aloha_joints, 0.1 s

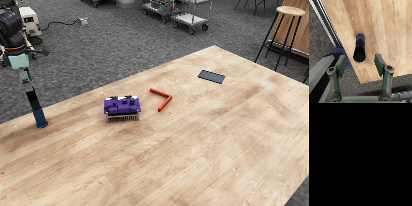R joints -44 93 47 47 1 -92 148, 449 385 217, 0 2 -100, 97 -24 0, 67. Torso joints 685. Base. Camera 1329 274 723, -60 52 -61, 63 78 4
[-0.768, 1.624, 0.047, 0.047, 0.020, -1.611, 2.586, 0.69, 0.685, 0.000, 0.000, 0.000]

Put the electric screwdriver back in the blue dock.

[-0.767, 1.675, 0.049, 0.049, 0.020, -1.663, 2.585, 0.69, 0.685, 0.000, 0.000, 0.000]
